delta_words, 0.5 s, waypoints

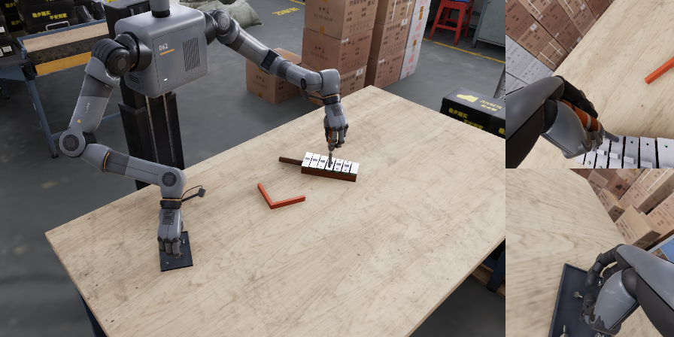R -237 968 895, 1 100 -4, -8 -4 -100, 3, tips 17 33 108, 25 60 109, 6 44 75, -13 40 66. L 279 834 1297, -1 100 2, -32 -2 95, 21, tips 17 -27 123, 25 -63 125, 6 -65 124, -14 -43 56. Base. Camera 991, 0 59 81, 100 1 0

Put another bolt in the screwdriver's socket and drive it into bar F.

R down 1 close 1t500500500i500500500m500500499r500500499 L down 6 tipaway 0 close 15t503467487i499517494m500515494r500500500 B500500500
